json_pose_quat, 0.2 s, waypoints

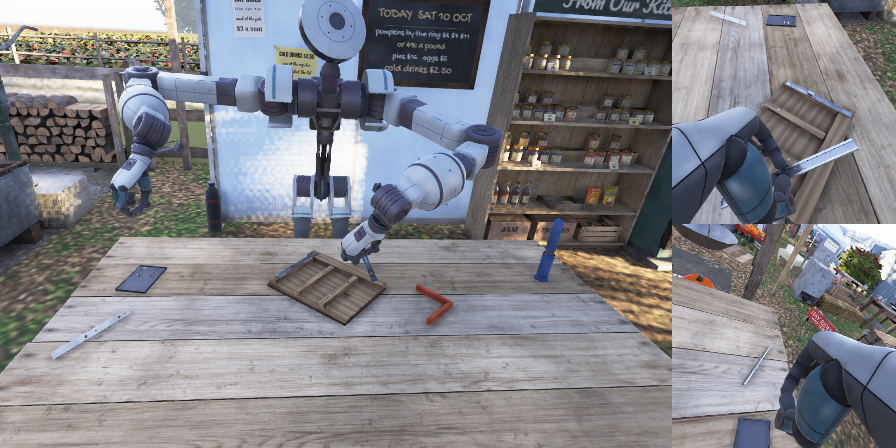R 568 -582 256, 0 0 -100, 86 -51 0, 0, tips 24 50 133, 28 67 135, 9 55 89. L 619 89 142, -48 33 -81, -12 89 43, 3, tips 24 -41 134, 27 -72 135, 9 -56 78. Base. Camera 1658 -118 750, -90 10 -43, 9 100 5
{"right": {"position": [0.568, -0.582, 0.256], "rotation": [0.001, -0.868, -0.496, 0.000], "gripper": 0.000, "thumb": [0.024, 0.050, 0.133], "index": [0.028, 0.067, 0.135], "middle": [0.009, 0.055, 0.089]}, "left": {"position": [0.619, 0.089, 0.142], "rotation": [0.227, 0.114, -0.946, -0.203], "gripper": 0.003, "thumb": [0.024, -0.041, 0.134], "index": [0.027, -0.072, 0.135], "middle": [0.009, -0.056, 0.078]}, "base": [0.000, 0.000, 0.000]}

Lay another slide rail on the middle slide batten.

{"right": {"position": [0.568, -0.582, 0.255], "thumb": [0.025, 0.051, 0.133], "index": [0.027, 0.066, 0.135], "middle": [0.009, 0.055, 0.088]}, "left": {"position": [0.608, 0.067, 0.138], "rotation": [0.201, 0.037, -0.964, -0.169], "gripper": 0.000, "thumb": [0.025, -0.048, 0.131], "index": [0.028, -0.065, 0.131]}}
